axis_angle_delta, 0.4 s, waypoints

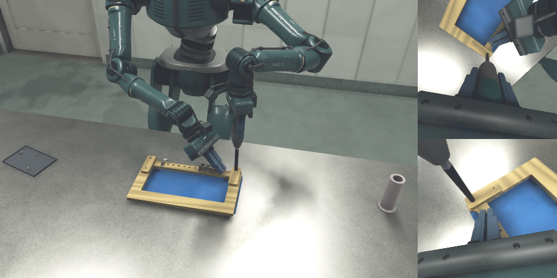R 480 223 36, 25 67 -70, 94 -34 1, 2. L 472 268 185, 0 0 -100, -91 -40 0, 35. Base. Camera 1361 393 832, -77 -18 -61, -23 97 0

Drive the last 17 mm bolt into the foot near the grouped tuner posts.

right position: 0.0 0.0 -0.2; rotation: -0.43 0.90 0.08 0.3; gripper: 0.6
left position: -0.1 0.0 1.2; rotation: 0.21 0.78 -0.60 0.1; gripper: 0.1
base: 0.0 0.0 0.0
